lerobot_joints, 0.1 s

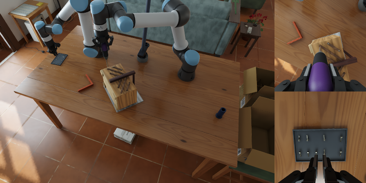R joints -77 -1 134 128 89 8, 271 -739 74, -1 8 -100, 100 8 0, 10. L joints 48 21 58 79 90 78, 388 -143 393, 0 0 -100, -50 87 0, 35. Camera 1204 375 1169, -57 -20 -80, -34 94 0
{"right_j1.pos": -77.2, "right_j2.pos": -1.3, "right_j3.pos": 134.2, "right_j4.pos": 128.0, "right_j5.pos": 89.5, "right_j6.pos": 8.1, "right_grip.pos": 12, "left_j1.pos": 48.1, "left_j2.pos": 20.9, "left_j3.pos": 58.3, "left_j4.pos": 79.4, "left_j5.pos": 90.3, "left_j6.pos": 78.2, "left_grip.pos": 42}

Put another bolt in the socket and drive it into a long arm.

{"right_j1.pos": -78.9, "right_j2.pos": 1.2, "right_j3.pos": 136.4, "right_j4.pos": 136.9, "right_j5.pos": 90.0, "right_j6.pos": 7.0, "right_grip.pos": 12, "left_j1.pos": 48.1, "left_j2.pos": 21.0, "left_j3.pos": 58.1, "left_j4.pos": 79.2, "left_j5.pos": 90.3, "left_j6.pos": 78.2, "left_grip.pos": 30}
